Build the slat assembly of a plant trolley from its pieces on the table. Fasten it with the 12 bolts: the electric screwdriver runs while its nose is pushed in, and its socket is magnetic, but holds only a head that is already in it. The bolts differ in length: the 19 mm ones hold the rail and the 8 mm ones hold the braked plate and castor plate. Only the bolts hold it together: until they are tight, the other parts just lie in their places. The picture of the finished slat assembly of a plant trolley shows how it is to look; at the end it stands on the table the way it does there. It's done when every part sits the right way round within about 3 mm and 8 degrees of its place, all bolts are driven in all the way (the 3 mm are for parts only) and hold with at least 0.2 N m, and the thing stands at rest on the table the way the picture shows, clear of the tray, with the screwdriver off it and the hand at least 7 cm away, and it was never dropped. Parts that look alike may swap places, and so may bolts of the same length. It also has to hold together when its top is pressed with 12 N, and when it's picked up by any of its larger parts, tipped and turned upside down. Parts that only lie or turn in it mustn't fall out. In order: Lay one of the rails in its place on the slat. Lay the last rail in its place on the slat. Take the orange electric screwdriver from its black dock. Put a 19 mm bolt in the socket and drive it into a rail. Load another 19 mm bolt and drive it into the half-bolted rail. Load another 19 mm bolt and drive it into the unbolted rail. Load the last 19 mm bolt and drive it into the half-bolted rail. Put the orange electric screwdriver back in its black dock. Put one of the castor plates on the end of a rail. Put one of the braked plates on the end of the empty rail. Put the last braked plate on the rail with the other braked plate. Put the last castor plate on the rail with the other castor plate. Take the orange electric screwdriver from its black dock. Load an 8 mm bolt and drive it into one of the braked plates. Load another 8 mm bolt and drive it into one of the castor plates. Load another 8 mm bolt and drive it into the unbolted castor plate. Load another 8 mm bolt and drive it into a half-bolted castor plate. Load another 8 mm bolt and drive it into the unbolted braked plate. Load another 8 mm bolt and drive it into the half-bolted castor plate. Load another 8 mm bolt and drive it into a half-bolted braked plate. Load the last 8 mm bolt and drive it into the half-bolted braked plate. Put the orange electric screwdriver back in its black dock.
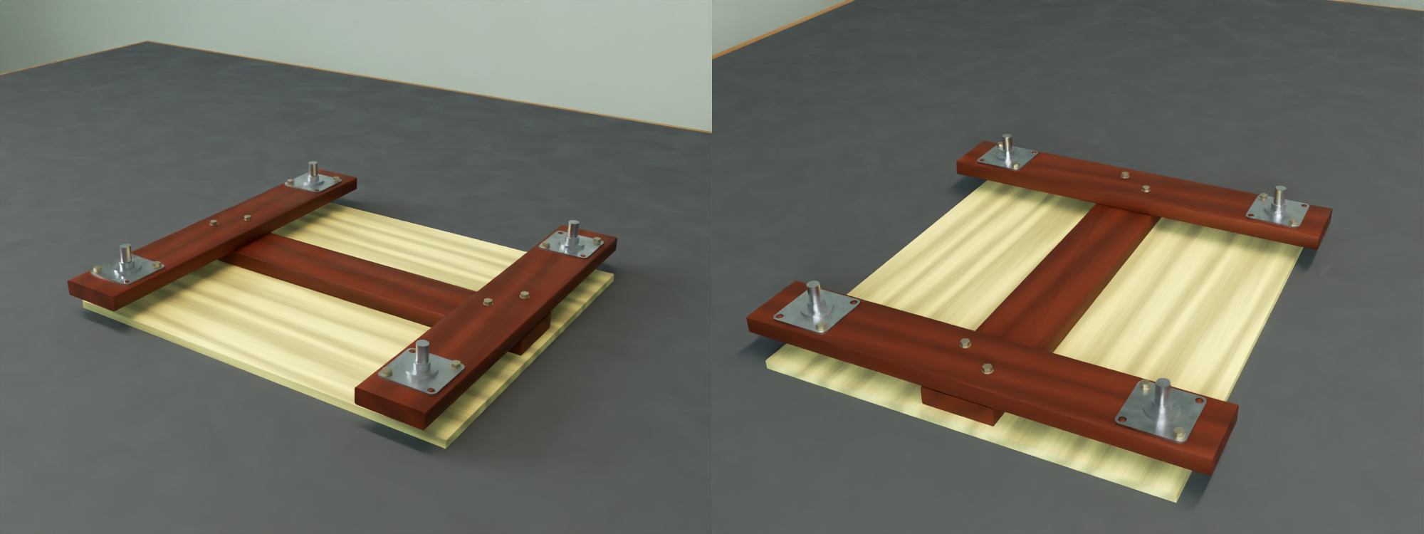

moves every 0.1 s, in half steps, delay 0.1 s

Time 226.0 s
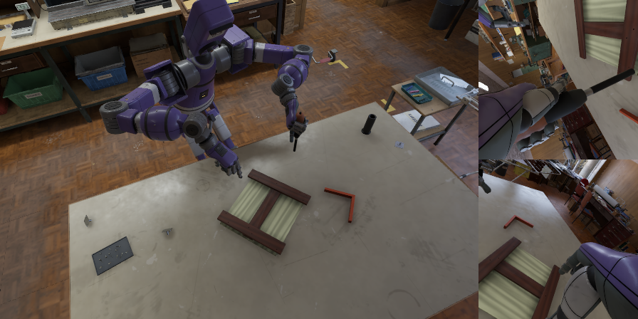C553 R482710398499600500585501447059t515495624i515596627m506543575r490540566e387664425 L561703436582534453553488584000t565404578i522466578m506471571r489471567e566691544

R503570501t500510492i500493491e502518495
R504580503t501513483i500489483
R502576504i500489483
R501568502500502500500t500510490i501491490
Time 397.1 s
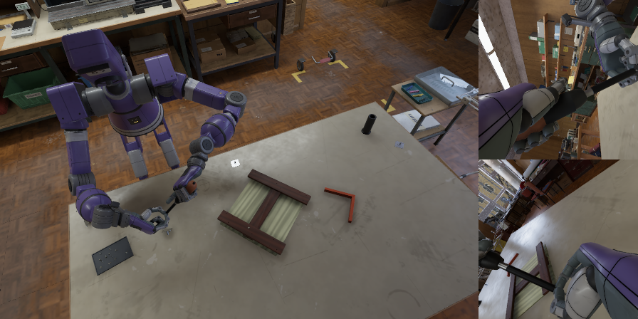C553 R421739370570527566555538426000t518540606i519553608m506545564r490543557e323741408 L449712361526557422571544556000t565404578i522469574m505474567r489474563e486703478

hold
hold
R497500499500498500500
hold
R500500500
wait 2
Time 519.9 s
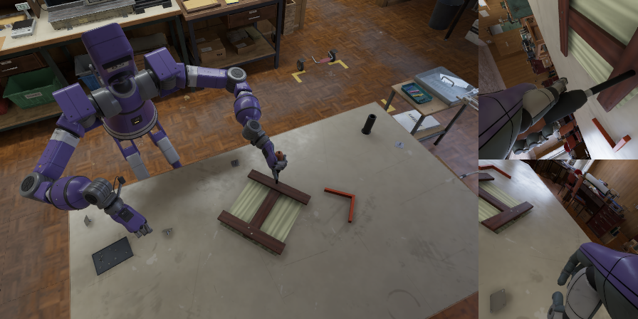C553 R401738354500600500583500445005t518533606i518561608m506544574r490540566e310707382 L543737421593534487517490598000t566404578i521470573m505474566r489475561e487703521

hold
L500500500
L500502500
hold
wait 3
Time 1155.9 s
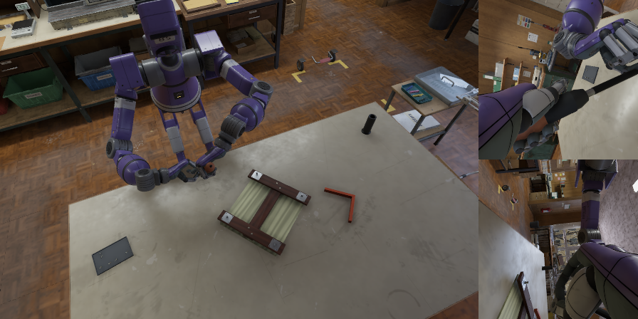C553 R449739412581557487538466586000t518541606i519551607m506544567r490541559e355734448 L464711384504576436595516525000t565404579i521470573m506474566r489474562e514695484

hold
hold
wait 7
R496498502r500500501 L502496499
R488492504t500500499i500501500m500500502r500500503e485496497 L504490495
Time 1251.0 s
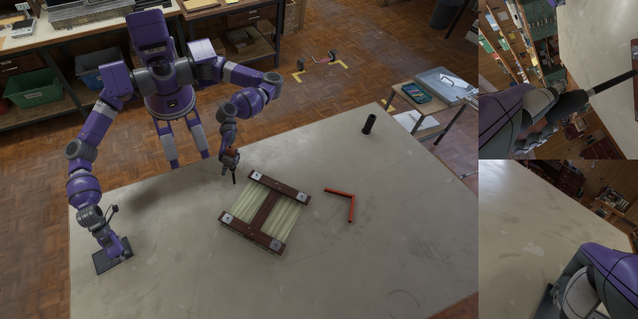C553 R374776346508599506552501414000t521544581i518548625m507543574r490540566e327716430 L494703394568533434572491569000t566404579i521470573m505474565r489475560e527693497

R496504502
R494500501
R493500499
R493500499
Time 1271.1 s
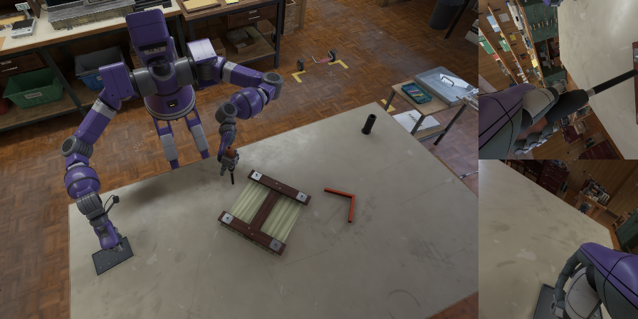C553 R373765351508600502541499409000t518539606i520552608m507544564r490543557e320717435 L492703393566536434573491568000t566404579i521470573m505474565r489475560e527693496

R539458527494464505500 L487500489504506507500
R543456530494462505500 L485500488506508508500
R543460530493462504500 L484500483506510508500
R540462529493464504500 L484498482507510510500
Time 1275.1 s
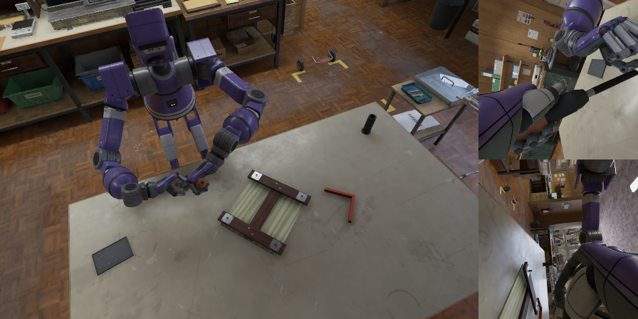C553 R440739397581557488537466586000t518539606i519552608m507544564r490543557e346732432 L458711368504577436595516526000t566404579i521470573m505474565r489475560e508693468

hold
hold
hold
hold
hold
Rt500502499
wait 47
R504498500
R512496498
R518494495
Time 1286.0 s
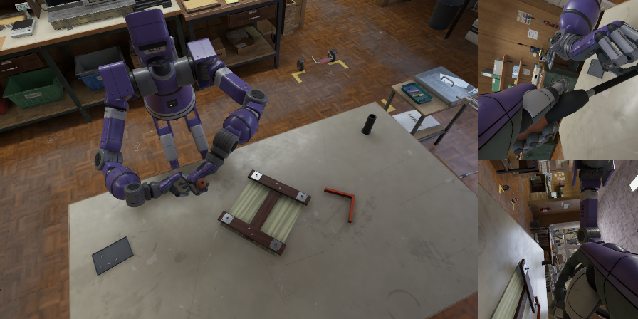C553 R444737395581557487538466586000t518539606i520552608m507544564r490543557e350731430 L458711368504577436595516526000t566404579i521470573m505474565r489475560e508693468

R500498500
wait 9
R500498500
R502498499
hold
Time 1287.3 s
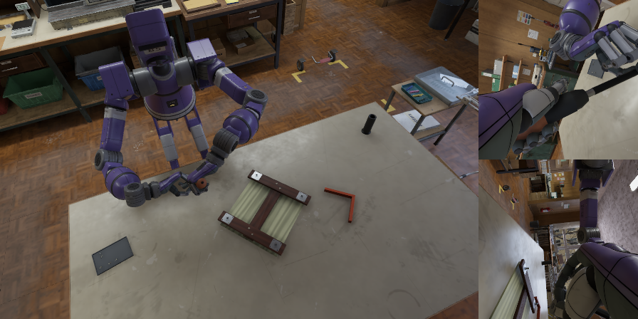C553 R444736395581558487538466586000t518539606i520552608m507544564r490543557e350731430 L458711368504577436595516526000t566404579i521470573m505474565r489475560e508693468

hold
R500498500
hold
hold
hold
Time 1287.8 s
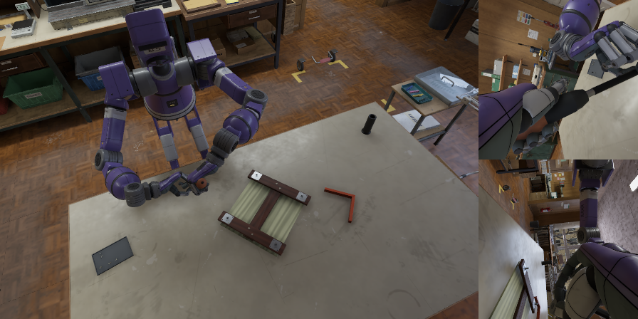C553 R444736395581558487538466586000t518539606i520552608m507544564r490543557e350731430 L458711368504577436595516526000t566404579i521470573m505474565r489475560e508693468

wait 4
R500498500498504501500 L501500502503494496500
R500496500494512505500 L504500503505488493500
R498496501493516508500 L505500504507484492500e504474500
R499498503493518508500 L505500506507482492500
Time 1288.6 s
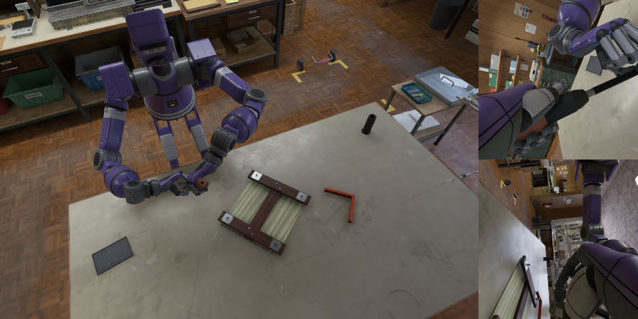C553 R444736395578559481543469585000t518539606i520552608m507544564r490543557e348731430 L459711368510578439594512532000t566404579i521470573m505474565r489475560e508691468

R501500502494518510500 L505500504506482490500
R503496501491516509500e479488502 L505496504508482489500
R503498501493516508500t499504497i500498499 L504498503509482491500
R502498504493518508500t499504498 L504498503507482492500
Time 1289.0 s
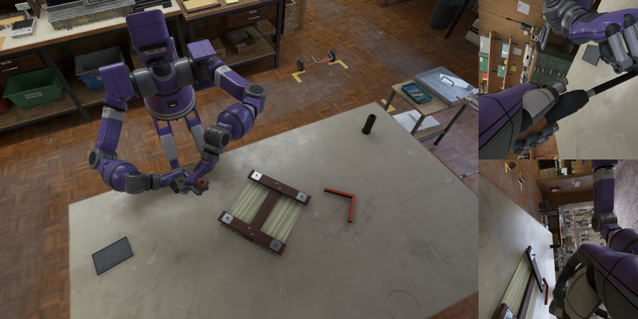C553 R444736394571563468555477580000t519539607i520550606m507544564r490543557e343730431 L460711369523580445590504544000t566405579i521470573m505474565r489475560e507686467

R502498504493518508500 L505500504507482492500
R501496502491516509500 L505498506507482492500
R500496500492516511500 L505498506509480491500
R500500500494516510500 L505500504507482492500
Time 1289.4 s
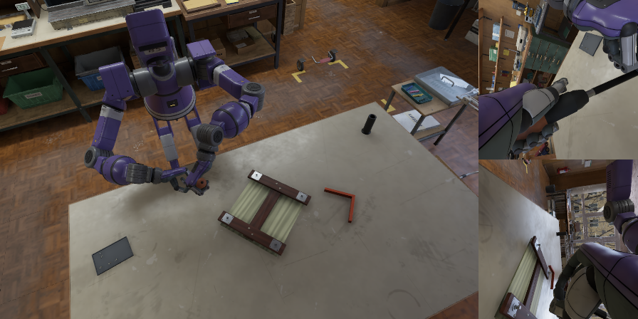C553 R444736394562565456567486573000t518540606i520551607m507544564r490543557e340729431 L462712370535581453584495555000t566405579i521470573m505474565r489475560e506682466

R500502500493518508500 L503500505507482492500
R500500500493516508500 L503498505507482492500
R500500500497506504500 L499496503504494498500
R499500498503492496500 L497498499497508504500
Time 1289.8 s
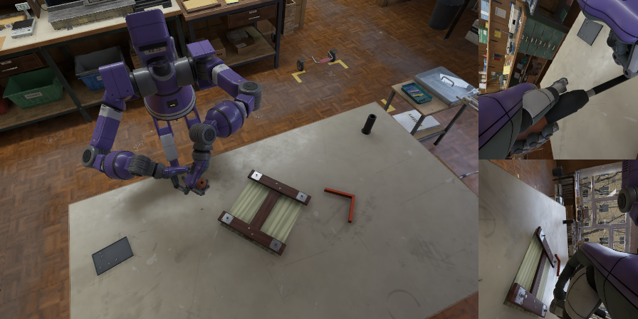C553 R443736394552566446575493565000t518540606i520551607m507544564r490543557e338727431 L463712371545581462576488564000t565405579i521470573m505474565r489475560e503679464

R502502499507484492500 L496498497495514507500
R502500499509482491500 L496498497494516510500
R501500502509482491500 L495498498492518511500
R501500502508482489500 L495498498492518511500
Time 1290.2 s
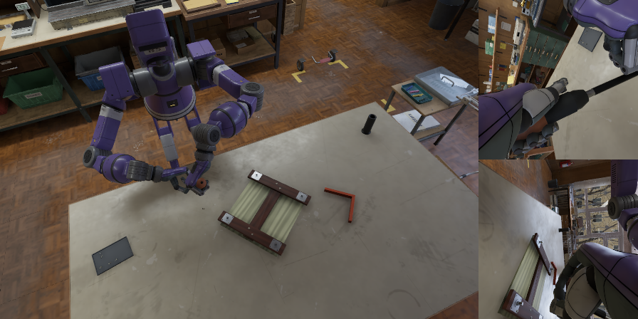C553 R444736394560566454569487571000t518540606i519551607m507544564r490543557e339728431 L462712371538581455582493557000t565405579i521470573m505474565r489475560e505681465

R500500500506482490500 L495498498494516510500
R499498498507482492500 L494498497495516512500
R498500496509482491500 L494498497495518512500
R498500496509482491500 L495498496492518511500
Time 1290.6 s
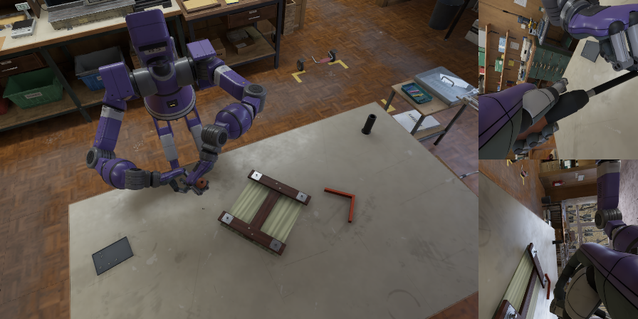C553 R444736395570563467557478579000t518540606i519551607m507544564r490543557e341729431 L461712369524580446589503545000t566405579i521470573m505474565r489475560e507685467

R500502496508482489500 L495500496492516511500
R500502496508482489500 L496498497492516511500
R503502496507482492500 L495500498494516510500
R503500496507482492500 L494498497494516510500
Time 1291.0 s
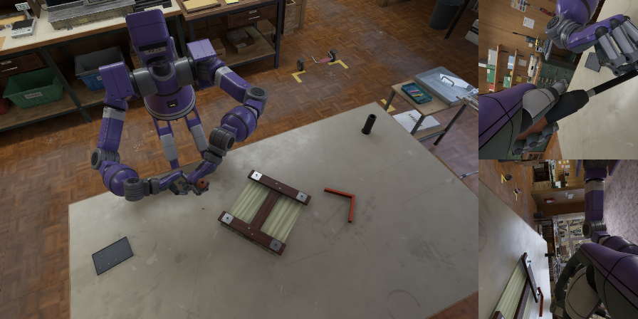C553 R444736394578559481544469584000t518540606i519551607m507544564r490543557e346730430 L459711368511578438594512532000t566405579i521470573m505474565r489475560e508690468

R502500499 L495498498497510508500
R501498502501496497500
L496498502501500502500
L498498501
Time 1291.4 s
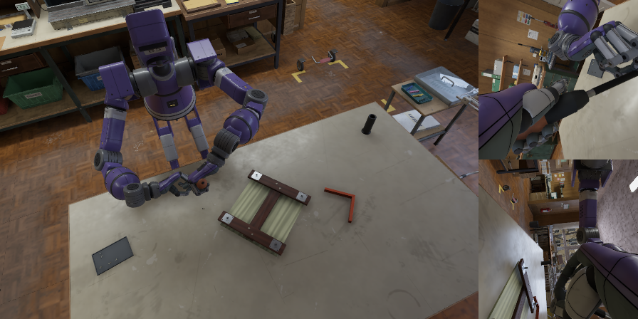C553 R444736394581557488537466587000t518540606i519551607m507544564r490543557e350730429 L458711368504577436595516526000t566405579i521471573m505474565r489475560e508693468

R501502502
hold
hold
R500502500
hold
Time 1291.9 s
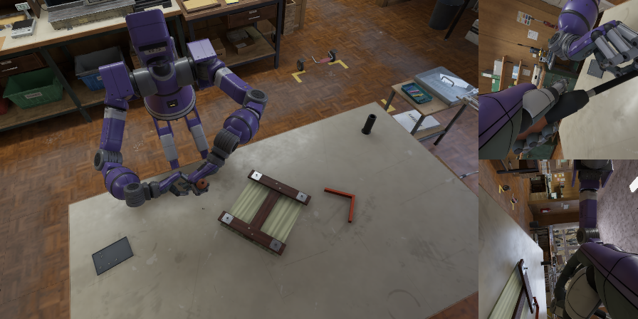C553 R444736395581557488537466586000t518540606i519551607m507544564r490543557e350730429 L458711368504577436595516526000t566405579i521471573m505474565r489475560e508693468

hold
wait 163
Rt500501499i500499500m500500501r500499502
Rt499497500i499504501m500501504r500499505
Rt500493500i499509501m500499504r500498508
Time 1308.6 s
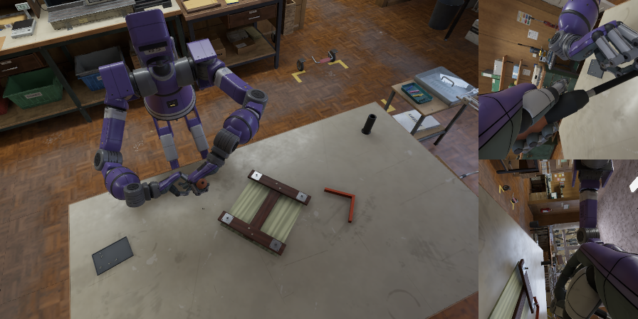C553 R444736395581557488537466586000t518540606i519551607m507544564r490543557e350731429 L458711368504577436595516526000t566405579i521471573m505474565r489475560e508693468

Ri499510501m499499508r500498507
Rt499493501
Rt499497501m500500505
R494496501 L502492499500500500500
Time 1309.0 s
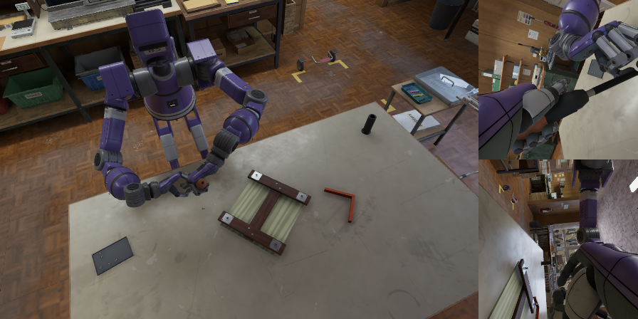C553 R444736395581557488537466586004t518533606i518561608m506543572r490540565e350731429 L458711368504577436595516526000t566405579i521470573m505474565r489475560e508693468

R486490503t500501500 L504486495
R473482505 L511478494e498482496
R463474506 L517474493499498498500
R461478503502506504500 L525474500496494493500
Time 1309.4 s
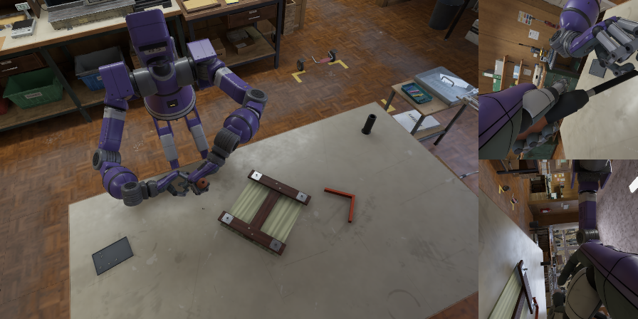C553 R441734395581557487537466586005t517533607i518562608m507543574r490540566e347730430 L459709367504577436595516526000t566405579i521470573m505474565r489475560e508691468

R467490497504516507500e456488507 L529480512494490489500
R474498493504524512500 L537488528490484485500
R482500491506528515500 L544494540488480481500
R485500492508532516500 L548496545487478480500
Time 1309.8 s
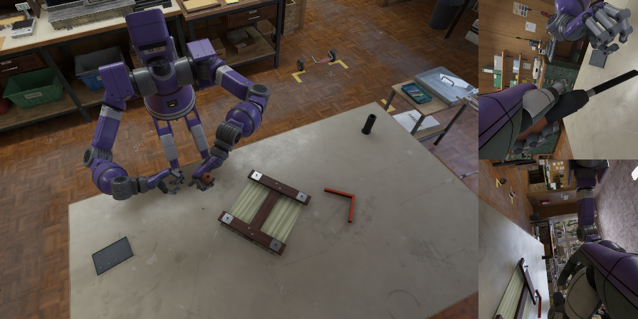C553 R433731394576561480548467581005t517533606i518562608m507543574r490540566e338728432 L466705369515573433594511532000t566405579i521470573m505474565r489475560e512688472

R485500492508532516500 L549496546486478478500
R485502492508532516500 L549498546483478477500
R485502492507534514500 L551498545483476477500
R485502492507532514500 L550500544486478478500
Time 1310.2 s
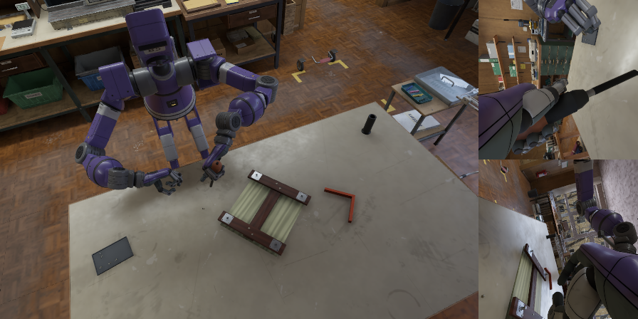C553 R430732392562572467570470565005t517533606i518562608m507543574r490540566e330724433 L477704379537560429588501547000t566405579i521470573m505474565r489475560e521687484

R486502491509532513500 L546498541486478478500
R486502491509532513500 L542498537488480481500
R485502492511534512500 L537498532489482483500
R483500489513534511500 L529498525491486487500
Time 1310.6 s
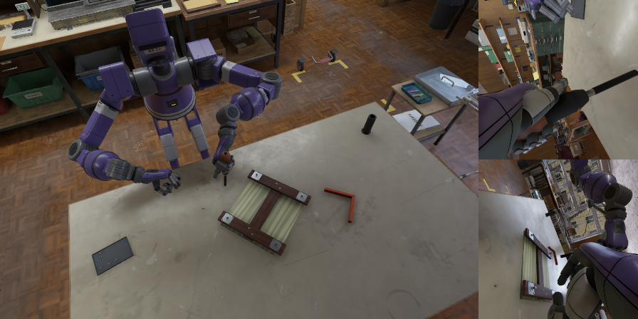C553 R426733390545579459586474544005t517533606i518562608m507543574r490540566e325721434 L488703388556545431579493560000t566405579i521470573m505474565r489475560e525690492

R485502488513534511500 L522500520493488490500e507500517
R485504488515532510500 L515500515496492493500
R485504488516534510500 L510498511497494495500
R485502488515534508500
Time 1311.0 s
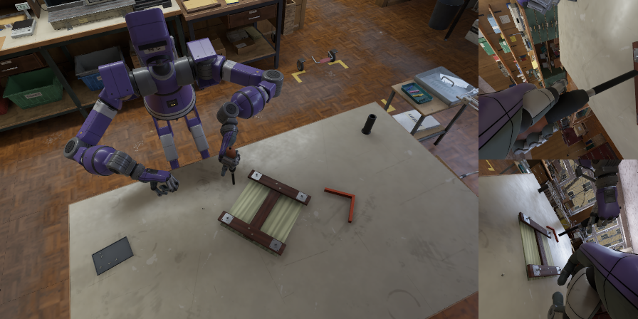C553 R422734387527587458596479519005t517533606i518562608m507543574r490540566e324717433 L494703392566535433573491567000t566405579i521470573m505474565r489475560e527690496

R485500488515534508500 L501498502
R485502488515532508500
R482504487517532507500
R482504487516532505500
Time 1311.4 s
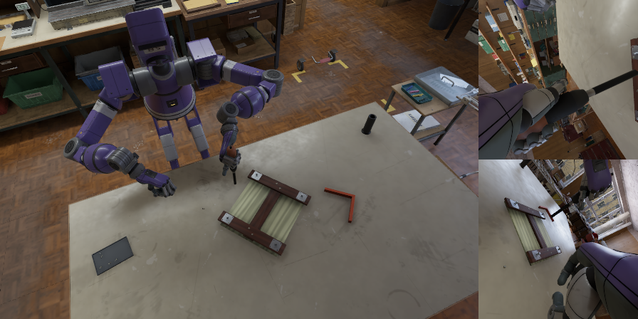C553 R418734385512592464598484492005t517533606i518562608m507543574r490540566e325717432 L495703393567534434572491569000t566405579i521470573m505474565r489475560e527691497

R482506487517534502500
R482504487517534502500
R482502487516532501500
R484502486516532501500e503494492
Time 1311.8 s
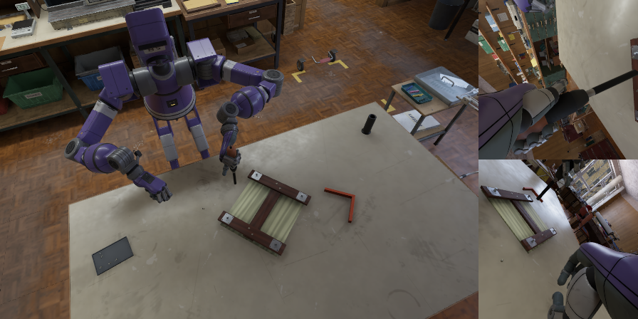C553 R413736382502597474593489466005t517533606i518562608m507543574r490540566e326716431 L495703393567534434572491569000t566405579i521470573m505474565r489475560e527691497

R484504486518534500500
R481504485517532498500
R481502485516530496500
R483504489514528497500
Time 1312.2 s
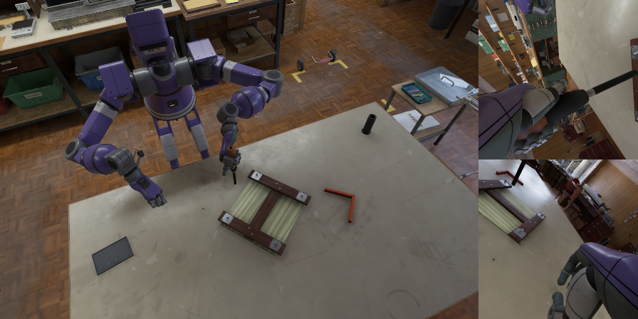C553 R410736380498599485584493446005t517533606i518562608m507543574r490540566e327716430 L495703393567534434572491568000t566405579i521470573m505474565r489475560e527691497

R484504490512524498500
R484504490511520499500
R484504490508516498500
R488502490504512500500
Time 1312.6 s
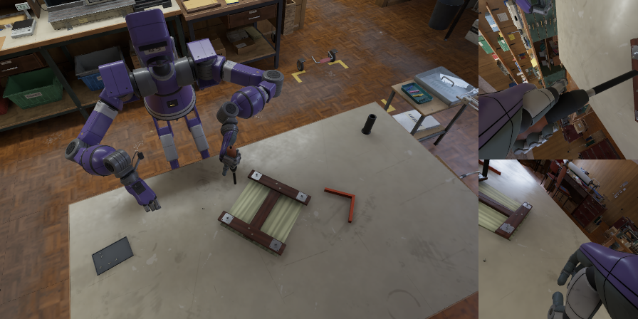C553 R406737378499600496571498430005t517533606i518562608m507543574r490540566e327716429 L495703393567534434572491568000t566405579i521470573m505474565r489475560e527691497

R490502494503508501500
hold
R497500499
hold
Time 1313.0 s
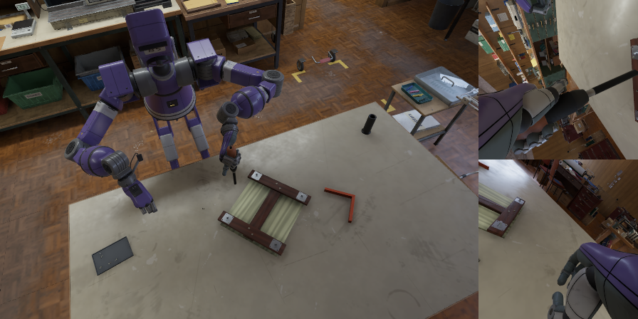C553 R404738376499600499566500424005t517533606i518562608m507543574r490540566e327715430 L495703393567534434572491568000t566405579i521470573m505474565r489475560e527691497

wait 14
B500503498
B500508494
B501514490
B502520487
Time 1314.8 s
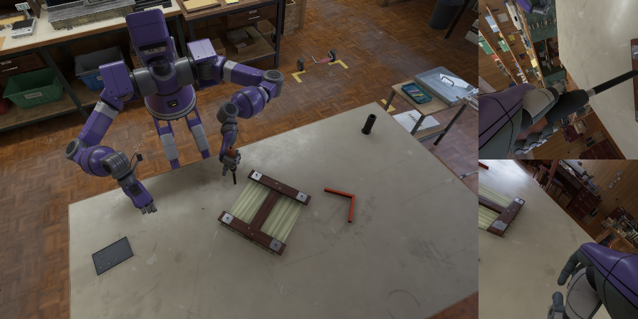C553 R404738376499600499565500424005t517533606i518562608m507543574r490540566e328715431 L494703392566534434573491568000t566405579i521470573m505474565r489475560e528691496

B502524484
B502528481
B502531478
B503534476
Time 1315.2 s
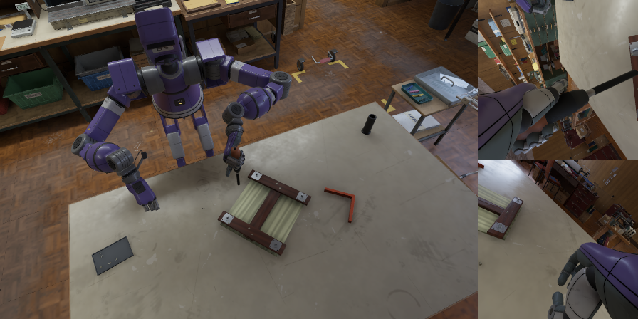C553 R407738379499600499562500421005t517533606i518562608m507543574r490540566e333715437 L498703391563534431576491565000t566405579i521470573m505474565r489475560e536691493

B503535476
B503536475
B503536475
B503536475
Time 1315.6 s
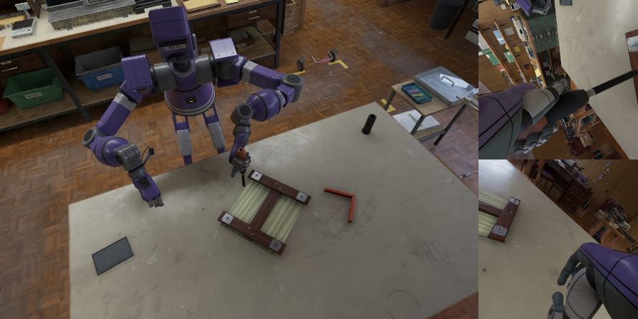C553 R411738383499600499556500417005t517533606i518562608m507543574r490540566e341715446 L503703388558534426580491559000t566405579i521470573m505474565r489475560e548691487

L500500500 B503535476
B502532478
B502528480
B502524483
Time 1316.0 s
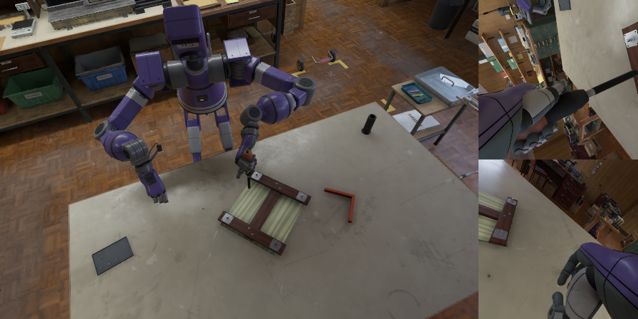C553 R415738387499600499549500413005t517533606i518562608m507543574r490540566e350715455 L507703386553534422584491553000t566405579i521470573m505474565r489475560e560691481

B502521485
B501516489
B501510493
B500504497
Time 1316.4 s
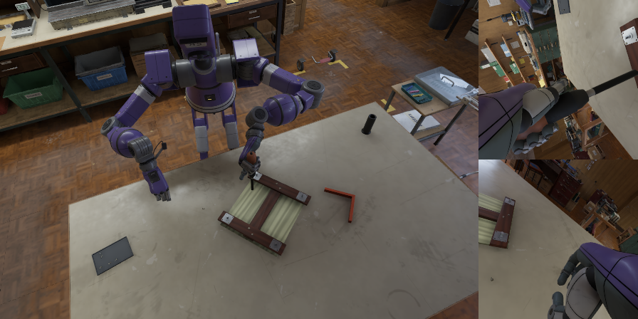C553 R418738389499600499546500411005t517533606i518562608m507543574r490540566e356715460 L510703384549534420587491549000t566405579i521470573m505474565r489475560e566691477

hold
hold
hold
hold
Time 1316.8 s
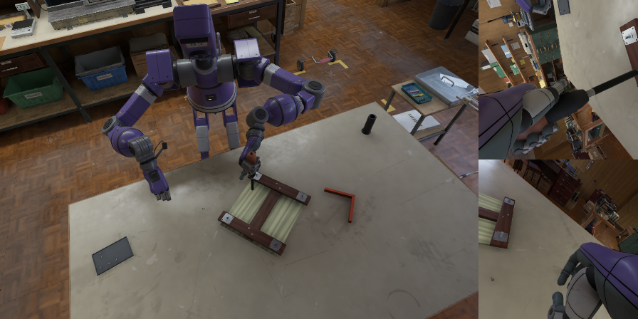C553 R417738390499600499545500411005t517533606i518562608m507543574r490540566e356715460 L509703383549534420587491549000t566405579i521470573m505474565r489475560e567691476

hold
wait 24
R500502500 L500496500
R505508502500502500500 L500488500
R513516502500506500500 L504478503
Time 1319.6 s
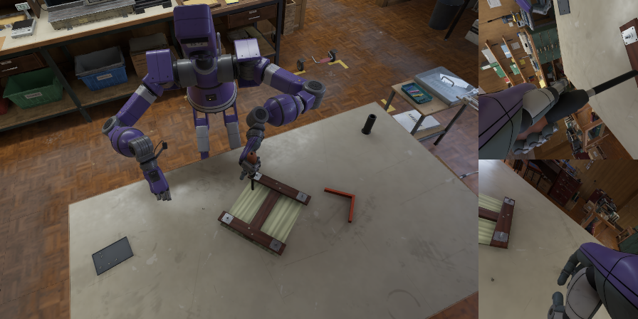C553 R418738390499600499545500411005t517533606i518562608m507543574r490540566e356715460 L510703383549534420587491549000t566405579i521470573m505474565r489475560e567691476

R521526505501514497500 L516470510501496502500
R527536508502522495500 L534472518501492502500
R535548511502528495500 L558490528500490500500
R541556513502532495500 L572510534500488500500
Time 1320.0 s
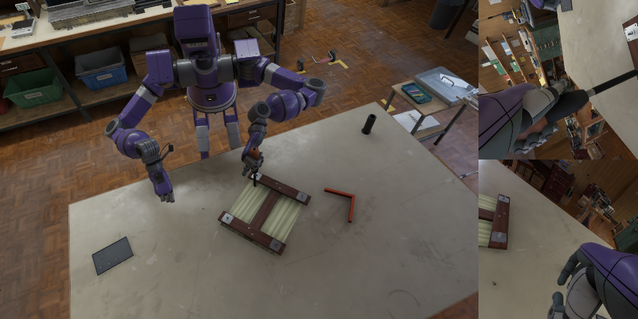C553 R422743391501600500536500407005t517533606i518562608m507543574r490540566e359719460 L513698385551535421586491551000t566405579i521470573m505474565r489475560e569688478

R545562512502536495500 L575520535503486501500
R545560512500536496500 L565520529503488501500
R544562511500536496500 L553516524500490500500
R541560510500532496500 L542512519500492500500
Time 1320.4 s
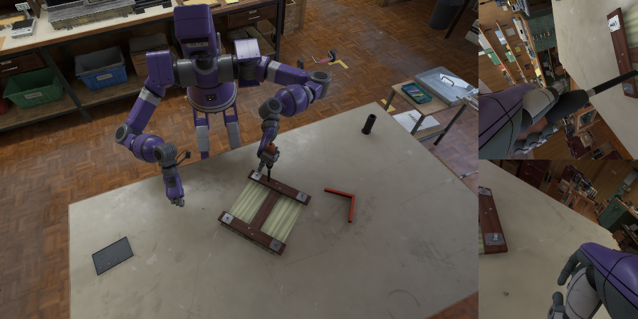C553 R430754393505600501515500401005t517533606i518562608m507543574r490540566e367728461 L527700392557535425581491558000t566405579i521470573m505474565r489475560e575689490

R537556510500530496500 L527506513500494500500
R531546508500524496500 L515504508
R526538507498518496500 L506502503503498501500
R522536507499514498500
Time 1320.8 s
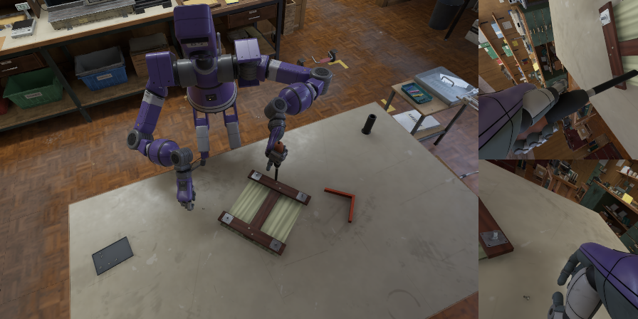C553 R439767395509600499489500401005t517533606i518562608m507543574r490540566e376737462 L535703395560534428578491562000t566405579i521470573m505474565r489475560e577690496

R516524505500510500500e516510501
R511514503
hold
hold
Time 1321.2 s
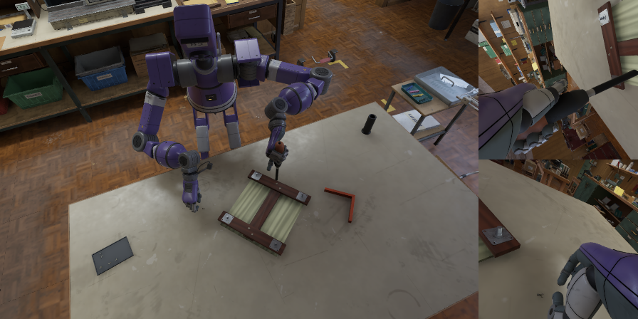C553 R443772396509600498482500402005t517533606i518562608m507543574r490540566e380740462 L536703395561535429578491562000t566405579i521470573m505474565r489475560e577689496

R500500500499500498500
hold
hold
hold
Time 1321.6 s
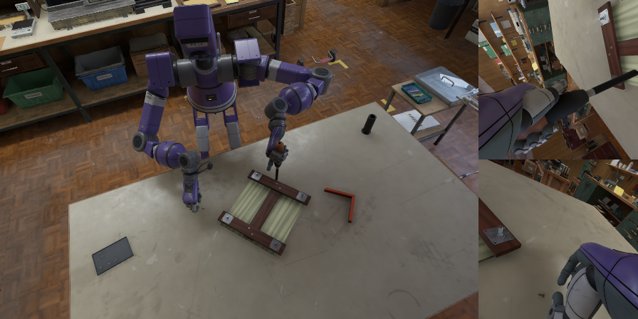C553 R443773396510599498482500402005t517533606i518562608m507543574r490540566e380740463 L536703395561535429578491562000t566405579i521470573m505474565r489475560e577689496

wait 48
R500502500500498500500i500499500
R504506500500496500500
R512514501500492500500i500499499
R518520500500488500500t500503498i500497498m500500498r500500499
R518524500501486502500i500496498m500500497r500500497
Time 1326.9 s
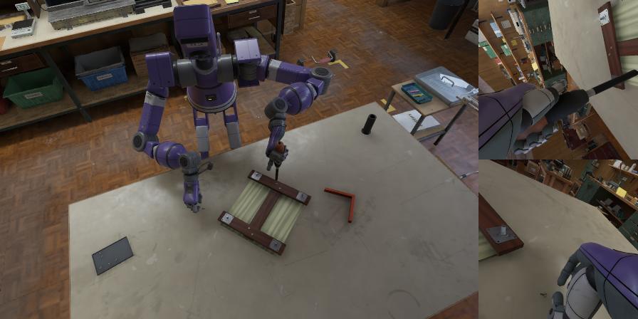C553 R444774396510599498485500401004t517533606i518561608m507543574r490540566e380740463 L536703395561535429578491562000t566405579i521470573m505474565r489475560e577689496

R514524501501488502500t500503499m500500497
R509520500500494500500m500500497r500500497
R504518500t500502500i500499500m500500497r500500497
R502514499499498498500i500499500m500500497r500500497
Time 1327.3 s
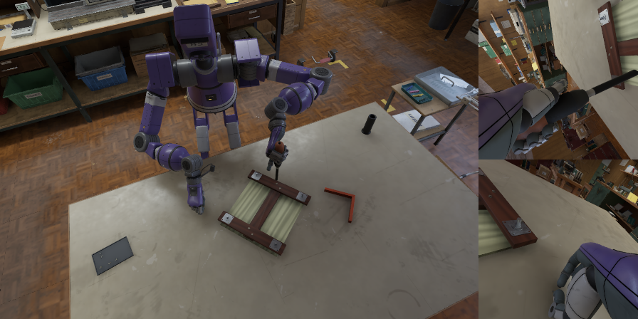C553 R447779396509600500493500400000t517536605i519557606m507543571r490540563e382741463 L536703395561535429578491562000t566405579i521470573m505474565r489475560e577689496

R499510498t500502500i500498500m500500497r500500497
R497504499500500500500t500499502i500502502m500500503r500500505
hold
Rt500498501
